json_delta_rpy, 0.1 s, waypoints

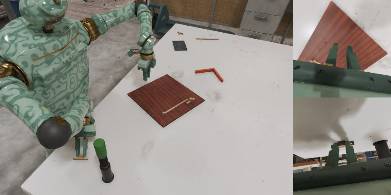R 357 -217 18, 31 -64 -71, 90 44 0, 17. L 427 271 122, 1 0 -100, 0 100 0, 22. Base. Camera 821 -532 792, -32 66 -68, 90 44 0

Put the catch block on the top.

{"right": {"position": {"x": -0.6, "y": 0.1, "z": 0.7}, "rotation": {"roll": 0.4, "pitch": -0.3, "yaw": -0.5}, "grip": 0.00}, "left": {"position": {"x": 0.1, "y": 0.5, "z": 0.9}, "rotation": {"roll": 0.1, "pitch": 0.0, "yaw": 0.4}}, "base": {"forward": 0.1, "left": -0.3, "turn_left": 0.0}}
